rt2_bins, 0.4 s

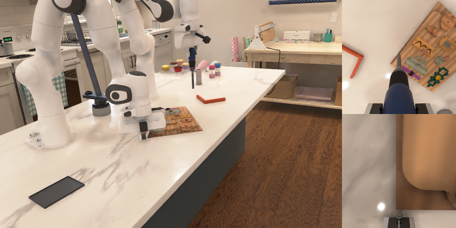R 420 -189 18, 0 0 -100, 74 68 0, 2. L 480 180 320, 2 0 -100, -20 -98 0, 34. Camera 1167 -1151 567, -50 80 -35, 86 51 -6

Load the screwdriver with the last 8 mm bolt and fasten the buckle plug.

0 128 128 147 128 128 128 244 128 128 128 128 128 128 177
